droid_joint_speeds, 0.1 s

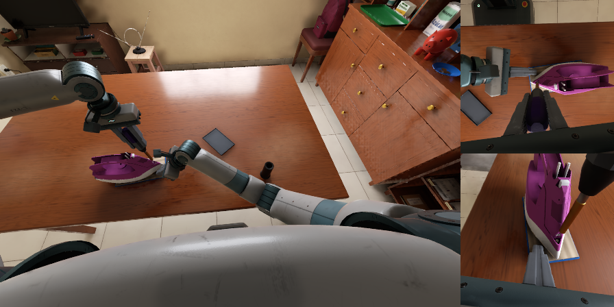R joints 23 -6 -56 92 31 -70 158, 450 283 23, 10 66 -75, 99 -15 0, 0. L joints 88 59 -97 124 -96 84 72, 489 302 203, 0 -1 -100, -12 99 -1, 29. Torso joints 762. Base. Camera 119 -5 711, 50 -5 -86, -9 -100 0

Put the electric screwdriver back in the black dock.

[0.00, 0.00, 0.00, 0.00, 0.00, 0.00, 0.00, 1.00, 0.00, 0.00, 0.00, 0.00, 0.00, 0.00, 0.00, 0.85, 0.000, 0.000, 0.000, 0.00]
